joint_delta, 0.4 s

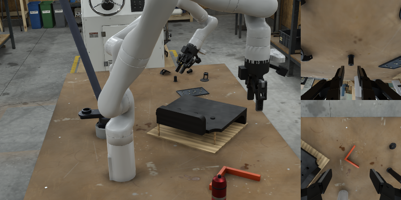R joints -44 30 -55 85 25 78 167, 499 -401 282, 0 0 -100, 0 -100 0, 85. L joints -30 63 15 61 -5 96 14, 398 610 67, -57 -30 -77, 48 -88 -1, 32. Camera 100 -1606 814, 5 92 -38, 100 -7 -4

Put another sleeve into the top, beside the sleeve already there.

R499500500500500499500500 L496500498523497478502500
